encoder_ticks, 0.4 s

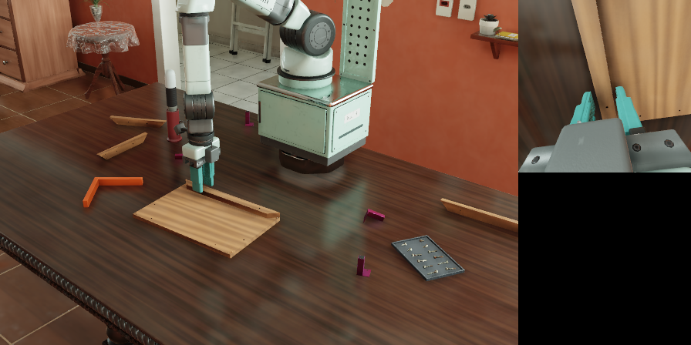R joints 16 52 9 125 -60 8 -47, 363 -86 37, 0 0 -100, 100 9 0, 34. Camera 1365 983 815, -67 -58 -46, -65 76 0
2235,2634,2149,3469,1367,2141,1517,34

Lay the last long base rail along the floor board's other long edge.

2204,2602,2215,3467,1419,2202,1540,38
